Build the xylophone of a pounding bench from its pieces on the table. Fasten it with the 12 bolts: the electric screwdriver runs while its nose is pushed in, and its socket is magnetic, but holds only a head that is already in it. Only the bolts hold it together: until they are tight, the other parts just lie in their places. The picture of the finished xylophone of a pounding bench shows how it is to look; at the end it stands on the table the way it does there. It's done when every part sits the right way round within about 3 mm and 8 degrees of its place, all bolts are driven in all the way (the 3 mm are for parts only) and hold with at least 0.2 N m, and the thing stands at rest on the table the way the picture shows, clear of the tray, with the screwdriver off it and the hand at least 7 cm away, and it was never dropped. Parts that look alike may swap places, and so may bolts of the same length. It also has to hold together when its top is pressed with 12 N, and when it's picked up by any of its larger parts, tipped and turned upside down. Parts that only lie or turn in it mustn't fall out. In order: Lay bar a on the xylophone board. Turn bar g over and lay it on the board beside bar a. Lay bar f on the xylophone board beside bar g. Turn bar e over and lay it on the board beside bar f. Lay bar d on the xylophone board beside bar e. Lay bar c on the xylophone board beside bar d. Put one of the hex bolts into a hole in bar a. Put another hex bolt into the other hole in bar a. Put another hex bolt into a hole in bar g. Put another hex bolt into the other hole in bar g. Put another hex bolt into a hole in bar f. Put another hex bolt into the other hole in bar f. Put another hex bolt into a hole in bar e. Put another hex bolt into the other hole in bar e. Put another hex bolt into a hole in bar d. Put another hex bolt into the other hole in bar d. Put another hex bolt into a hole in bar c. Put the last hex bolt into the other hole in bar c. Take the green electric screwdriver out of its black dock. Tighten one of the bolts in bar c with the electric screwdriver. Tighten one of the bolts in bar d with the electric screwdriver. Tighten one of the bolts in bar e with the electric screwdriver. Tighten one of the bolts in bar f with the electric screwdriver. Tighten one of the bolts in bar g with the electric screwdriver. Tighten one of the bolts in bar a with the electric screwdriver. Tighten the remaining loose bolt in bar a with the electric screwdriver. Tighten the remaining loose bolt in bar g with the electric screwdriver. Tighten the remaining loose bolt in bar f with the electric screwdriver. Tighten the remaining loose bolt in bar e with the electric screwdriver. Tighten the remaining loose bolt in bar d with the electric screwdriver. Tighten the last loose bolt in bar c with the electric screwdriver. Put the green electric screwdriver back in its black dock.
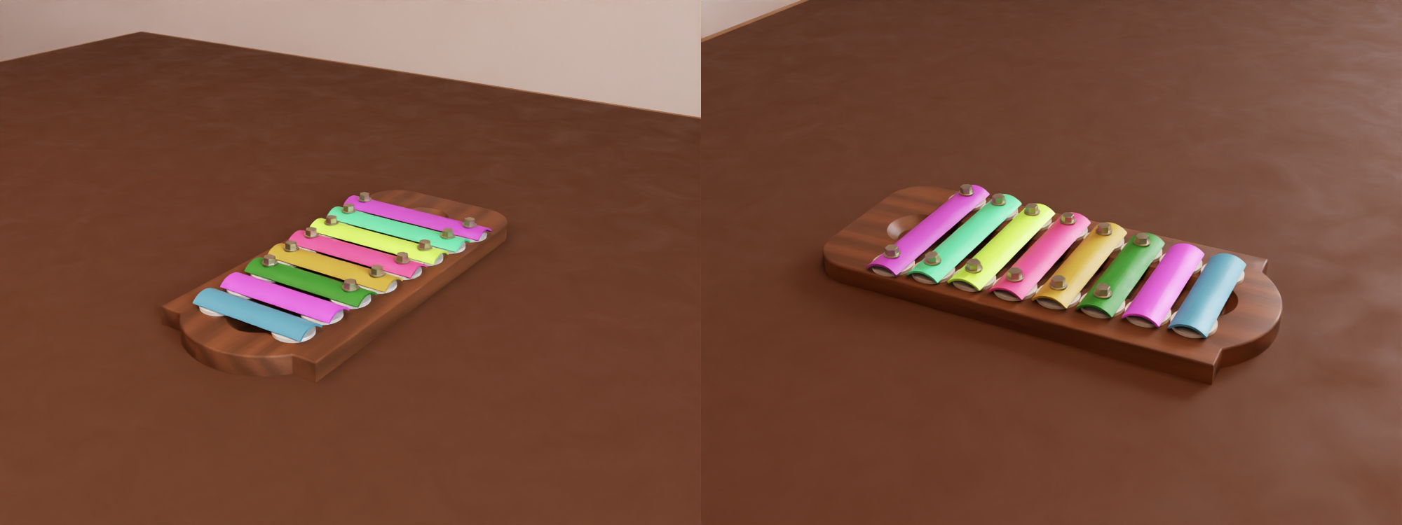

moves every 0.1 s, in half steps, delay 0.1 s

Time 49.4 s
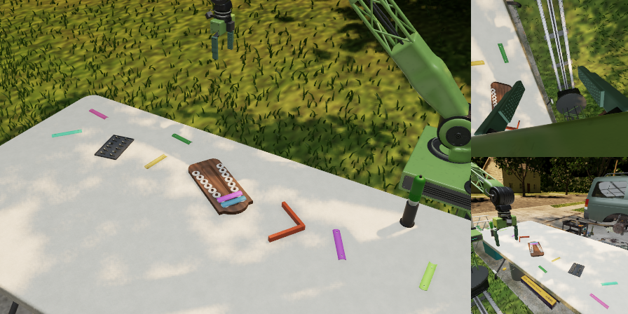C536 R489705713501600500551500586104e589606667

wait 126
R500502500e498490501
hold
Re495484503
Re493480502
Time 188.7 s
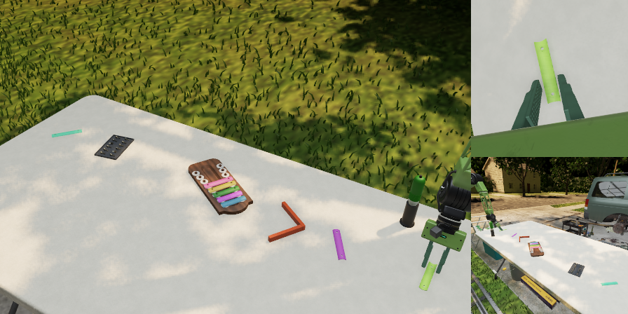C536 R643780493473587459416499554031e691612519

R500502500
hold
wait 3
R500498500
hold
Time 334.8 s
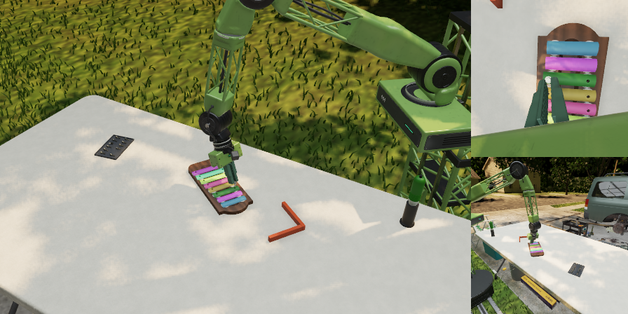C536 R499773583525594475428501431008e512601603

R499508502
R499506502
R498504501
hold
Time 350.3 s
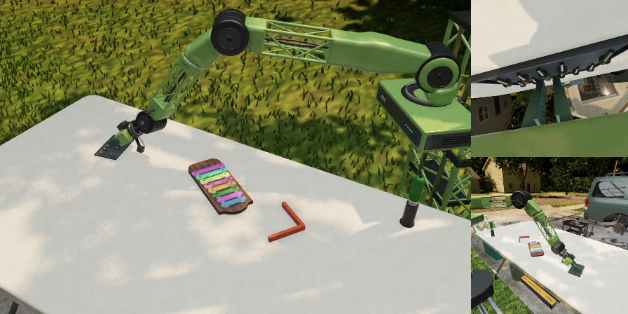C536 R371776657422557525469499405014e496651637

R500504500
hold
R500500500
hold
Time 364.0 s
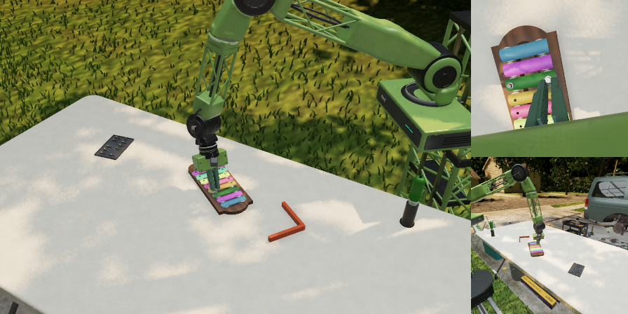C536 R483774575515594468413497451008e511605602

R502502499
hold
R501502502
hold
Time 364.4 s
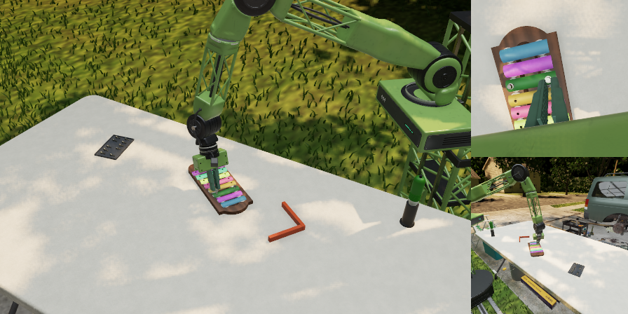C536 R483774575515594468413497451008e511605602

R498500501
hold
R501500498
R501502496
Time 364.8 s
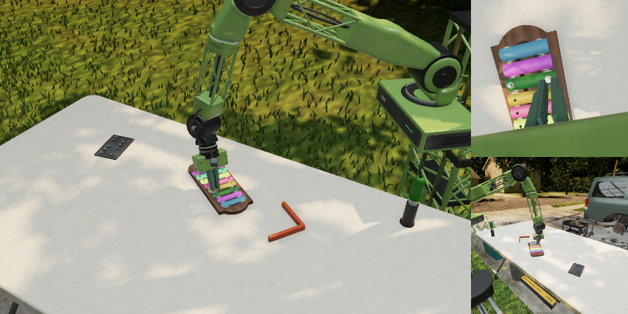C536 R483774575515594468413497451008e511605602

hold
R500502500
R499504502
R499506502
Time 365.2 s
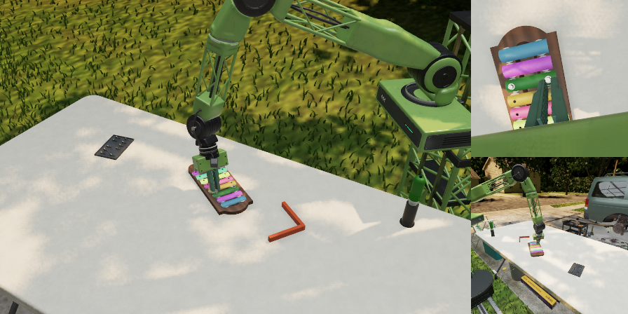C536 R483775575514594468413497451008e511605601

R500506500
R500506500
hold
R500502500
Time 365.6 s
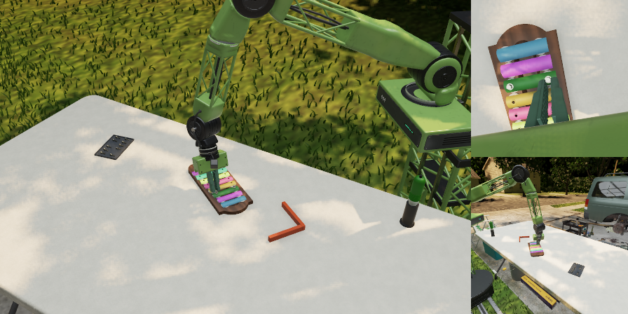C536 R483776575515594468413497451008e510606601

R501500498
hold
hold
R500500500498502499500
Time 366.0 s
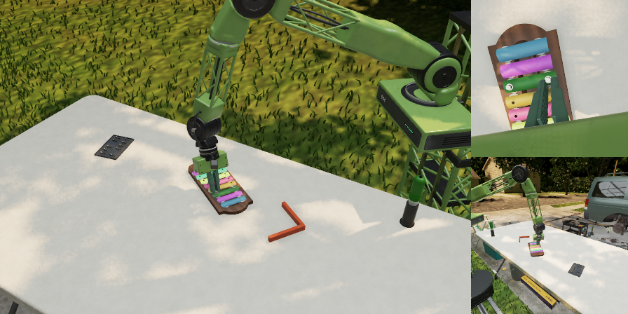C536 R483776575514594469413497451008e510606601

hold
R500500500500500500500
hold
hold
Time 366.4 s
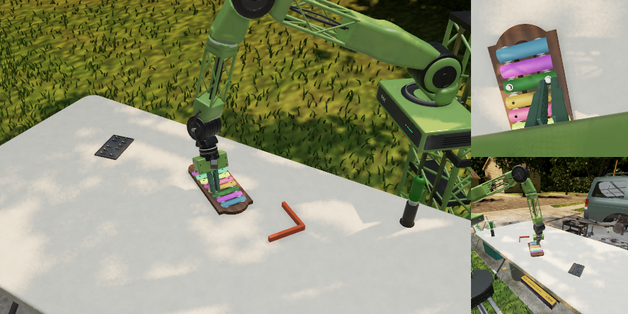C536 R483776575514594468412497452008e510606602

hold
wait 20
R500500500500500500515
R500500500500500500506
hold
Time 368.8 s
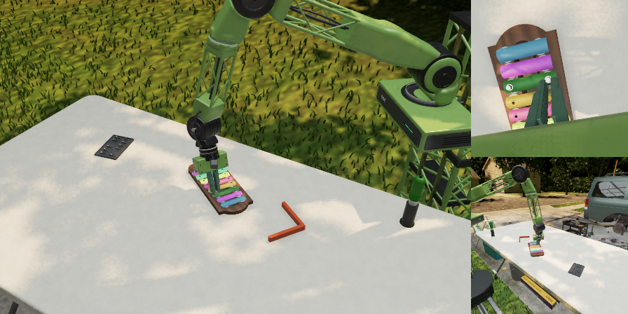C536 R483776575514594468412497452018e510606602

hold
hold
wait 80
R500492500500502500500
R498480499501506502500
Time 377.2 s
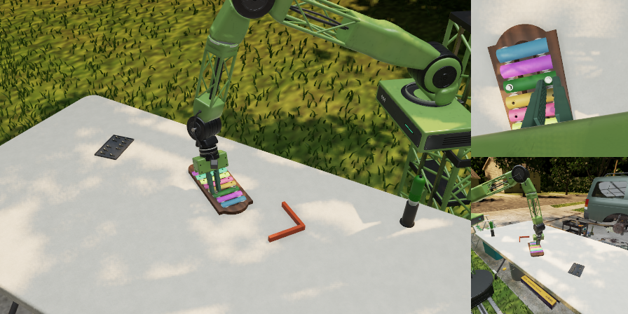C536 R483776575514594468412497452014e510606602

R498474499505512505500
R498478499508520508500
R498482501511526511500
R494484507515528514500
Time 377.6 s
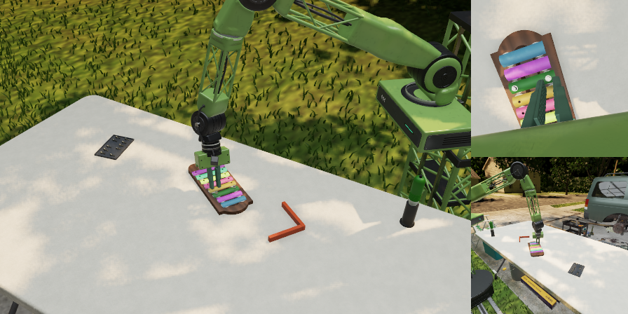C536 R482771575504596472407494465014e514598600

R489486509517530515500
R484488512517530513500
R482492514519530514500
R481496516519530514500
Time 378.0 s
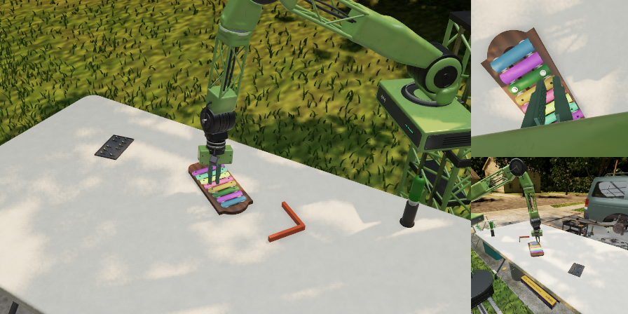C536 R479768578489598486402487486014e518593594

R483496518520528512500
R481496517520528512500
R481496516522528510500
R483498516523528508500
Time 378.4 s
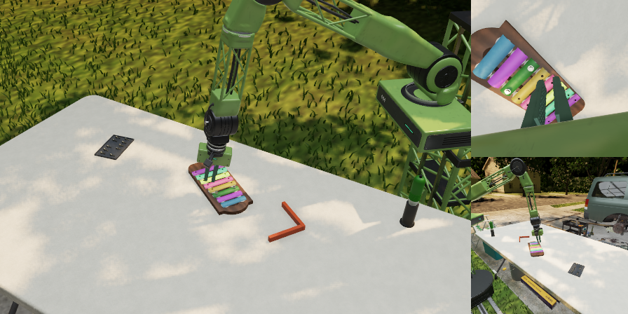C536 R475767583479598504402479505014e520593588

R483498518523530508500
R483498516523530508500
R483500516521530508500
R483502518519530505500
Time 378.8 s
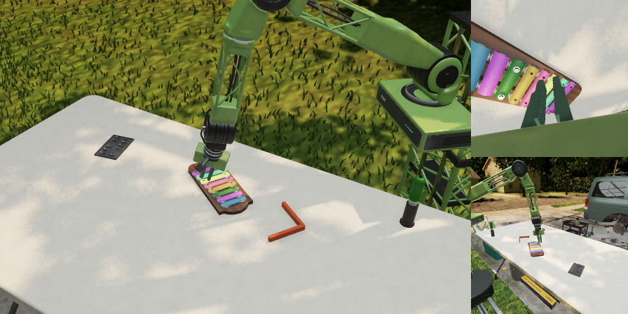C536 R471766587478594525407472524014e520595581

R484502519519530505500
R485498517519532505500
R485498517518532503500
R486500519518532501500
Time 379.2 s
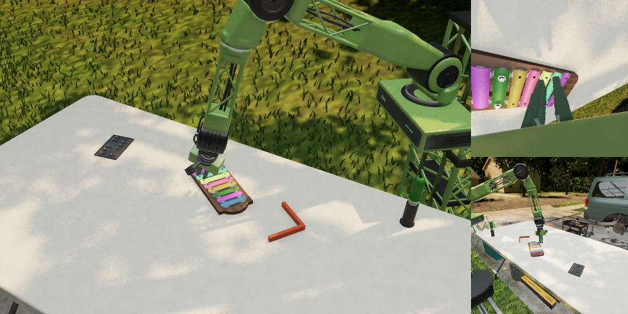C536 R468766592483589542416465541014e519601577

R486500519516534500500
R486498515515534500500
R486500515513534499500
R486502513511536499500
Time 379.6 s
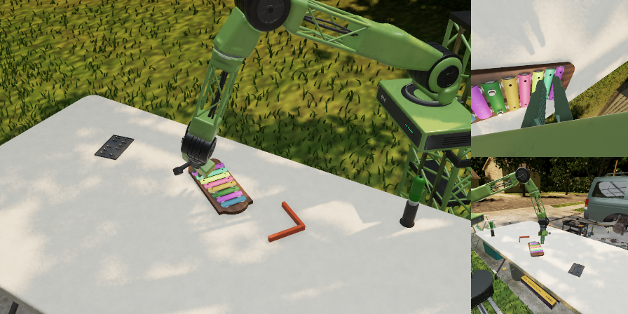C536 R466766595495584553427460556014e517606576

R488500513509536496500
R490500514505534495500
R490502514504534495500
R488500513504536495500
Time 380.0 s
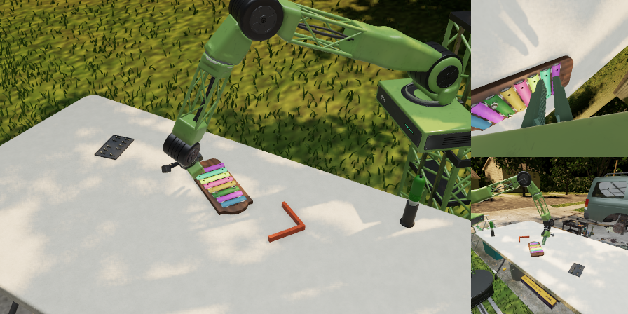C536 R464766598515581557445459573014e512615579

R489500511502536492500
R489500511501536490500
R490498512499536489500
R490500512494534490500
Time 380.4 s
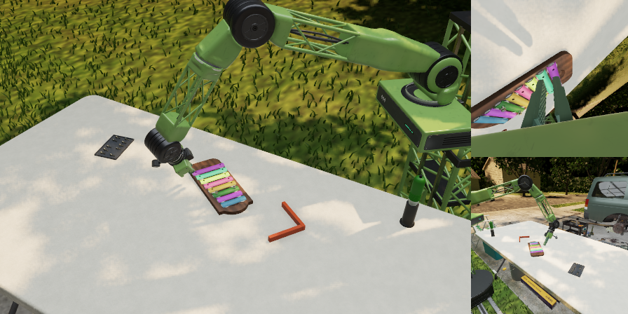C536 R462765601536579550465462585014e507623585

R491500510492534490500
R491500510493534488500
R489502509492532485500
R489500511490532485500
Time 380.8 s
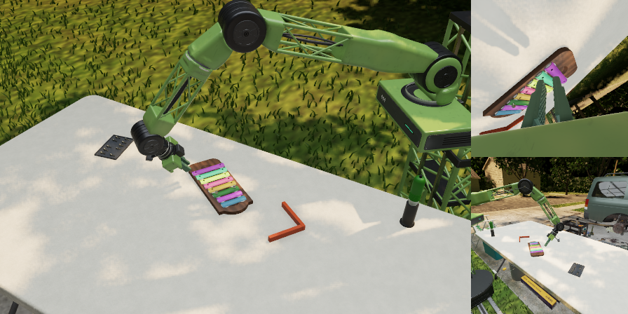C536 R460765603554577534485469594014e503630595

R489498509488532484500
R489500509485530486500
R490500508483530485500
R490502508482530483500
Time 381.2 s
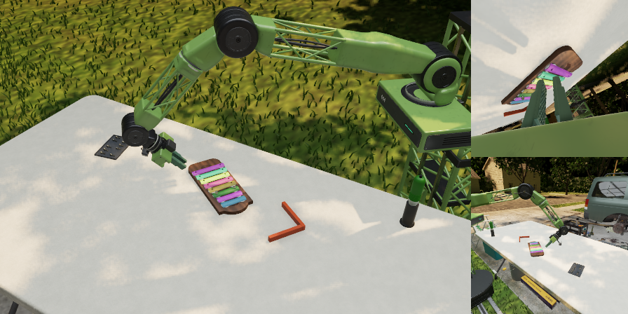C536 R458765604568573511505480598014e499640606

R490502508482528483500
R490498508480526482500
R488496507480522484500
R490500508481518486500
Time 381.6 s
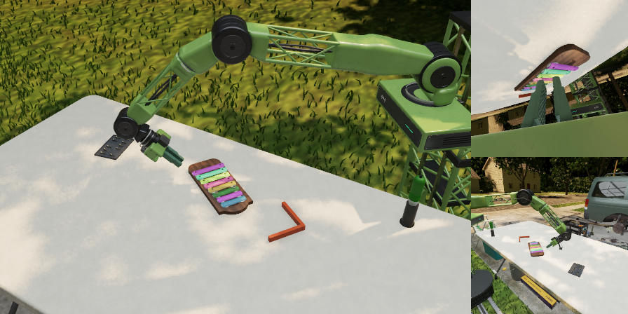C536 R456765606576565490521491597014e496648615

R492498506486516490500
R495498503490512491500
R496500501493506494500
hold
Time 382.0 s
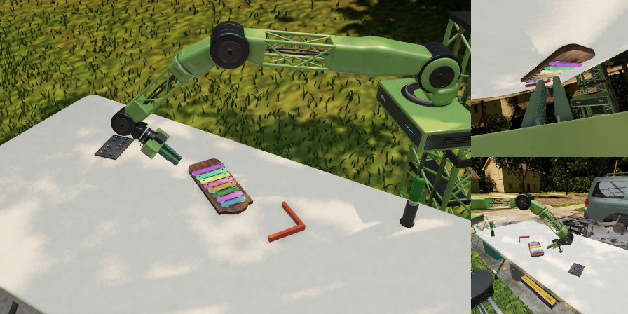C536 R454764606579557476530499595014e495656622

hold
hold
hold
B501499500
B506495500
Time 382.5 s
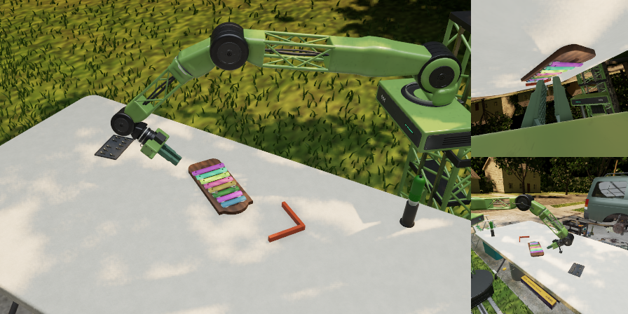C536 R454764607579557475530499595014e495657623

R500500500 B515488500
B524480500
B532473500
B538467499
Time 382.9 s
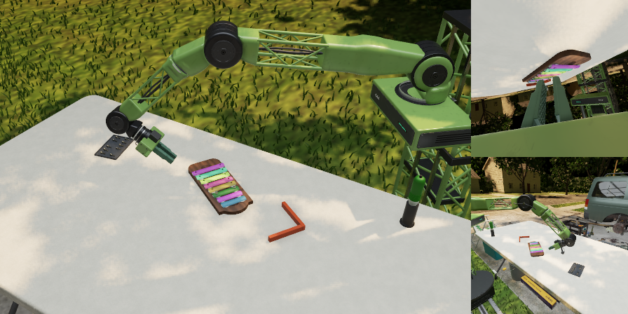C536 R446764611579557476530499595014e484657629

B543463499
B547461500
B549460500
B549459500
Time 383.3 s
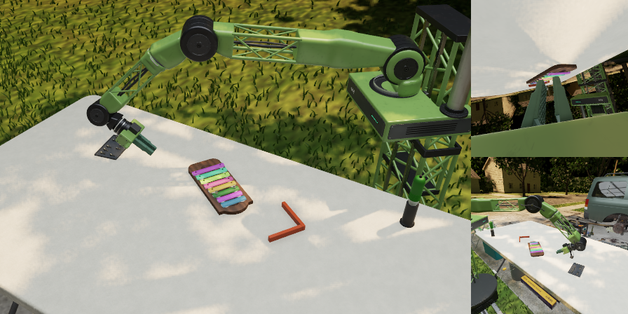C536 R423764625579557475530499595014e461657643

B548459499
B545462499
B541466499
B535471500
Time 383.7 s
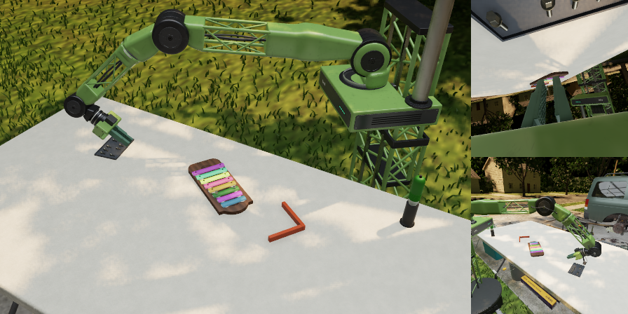C536 R400764640579557475531499595014e438657657

B528476500
B521483500
B512490500
hold
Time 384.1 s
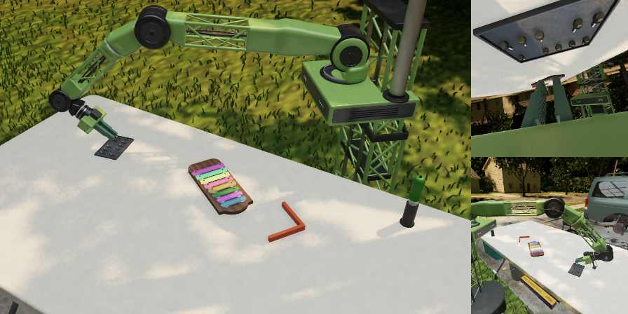C536 R386764647579557475531499595014e427657664

hold
hold
hold
hold
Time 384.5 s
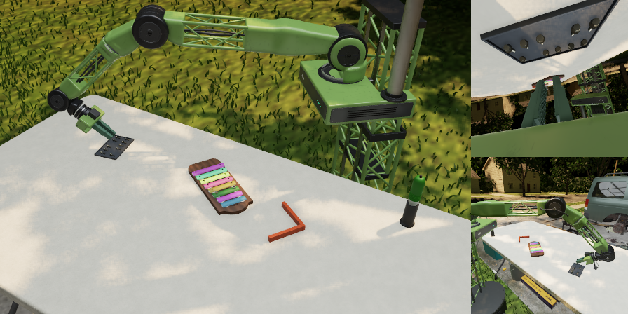C536 R386764647579557475530499595014e427657664

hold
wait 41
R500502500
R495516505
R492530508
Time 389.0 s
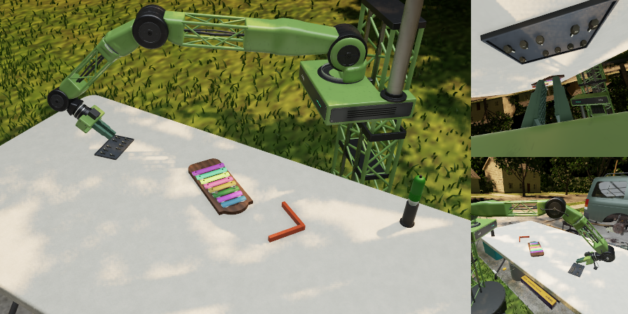C536 R386765647579557475530499595014e427659664

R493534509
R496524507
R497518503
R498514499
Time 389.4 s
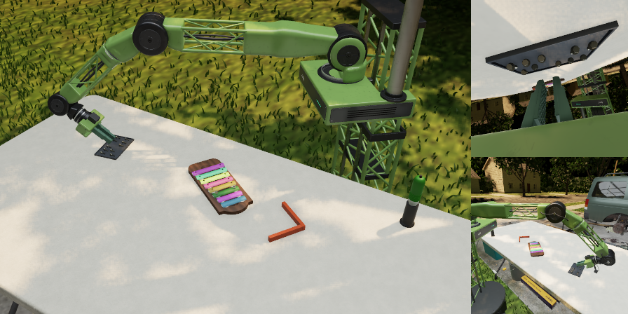C536 R385771649579557475531499595014e426665665

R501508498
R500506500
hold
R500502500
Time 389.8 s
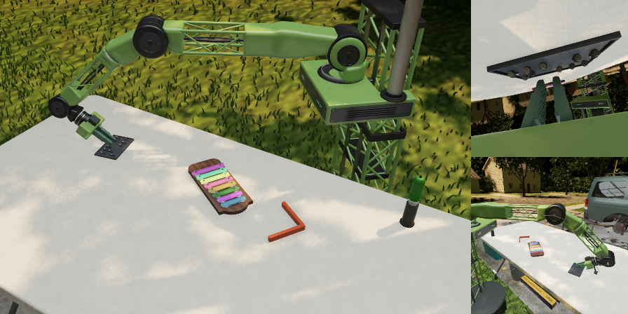C536 R385773649579557475531499595014e426667665

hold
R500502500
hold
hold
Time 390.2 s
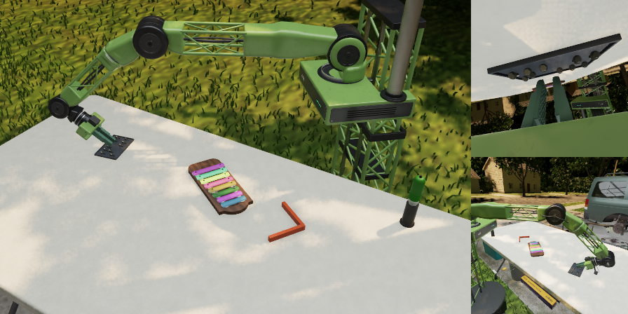C536 R385773649579557475531499595014e426667665

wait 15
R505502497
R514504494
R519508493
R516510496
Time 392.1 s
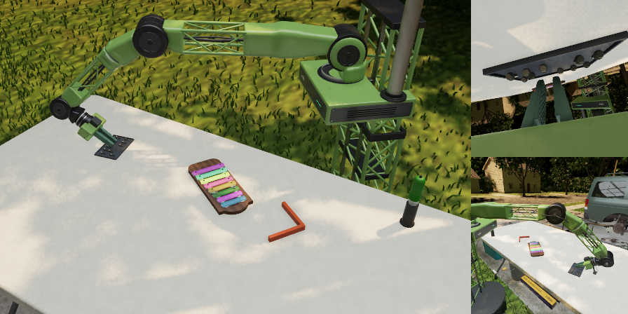C536 R387774648579557475531499595014e426665664

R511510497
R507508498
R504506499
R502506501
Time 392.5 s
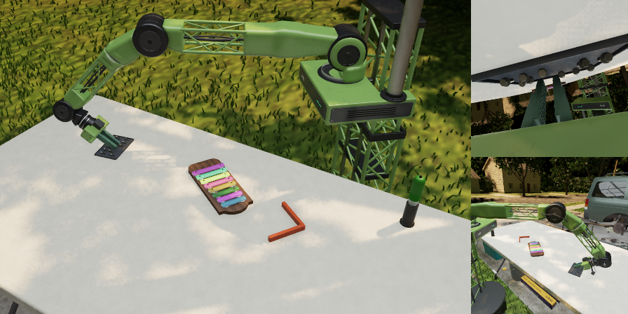C536 R389776647579557475531499595014e426665664

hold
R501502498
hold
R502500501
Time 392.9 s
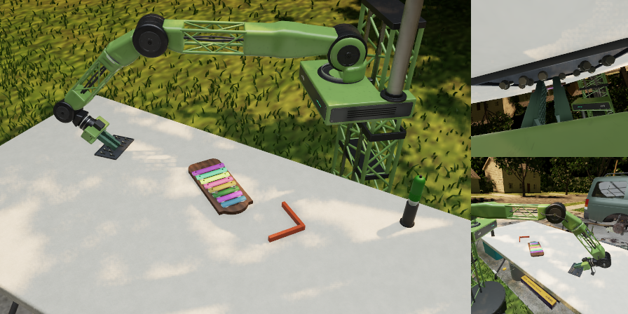C536 R389777647579557475531499595014e426665664

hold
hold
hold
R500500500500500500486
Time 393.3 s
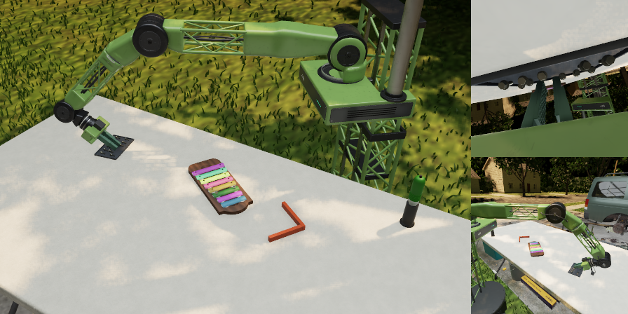C536 R389777647579557475531499595014e426665664

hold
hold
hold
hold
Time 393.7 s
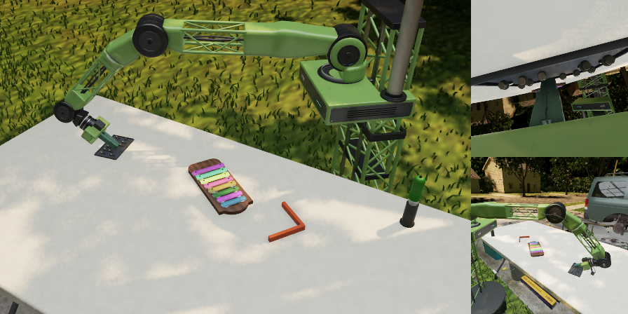C536 R389777647579557475531499595000e426665664

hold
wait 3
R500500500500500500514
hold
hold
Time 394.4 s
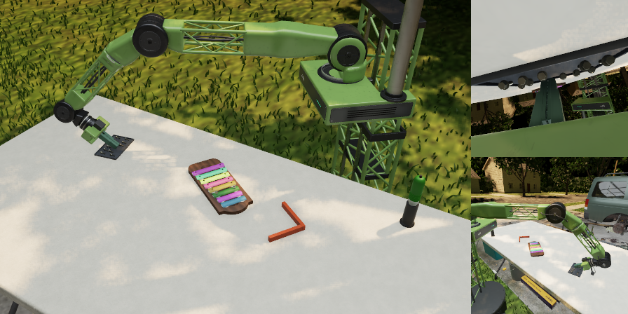C536 R389777647579557475531499595006e426665664

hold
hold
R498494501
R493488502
